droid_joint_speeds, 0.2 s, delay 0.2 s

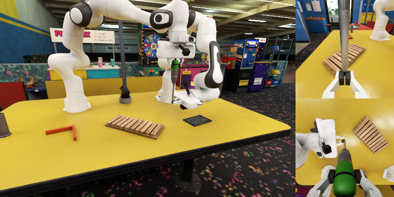R joints 35 27 24 83 -10 73 60, 460 195 339, -2 0 -100, 0 -100 0, 36. L joints -34 26 28 142 76 75 17, 458 206 134, 0 -99 -12, -100 0 0, 2. Camera 1155 -174 401, -91 29 -30, 30 95 1

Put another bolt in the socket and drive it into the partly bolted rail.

[0.00, 0.00, 0.00, 0.00, 0.00, 0.00, 0.00, 1.00, -0.01, 0.00, 0.00, 0.00, -0.01, 0.01, 0.00, 0.83]
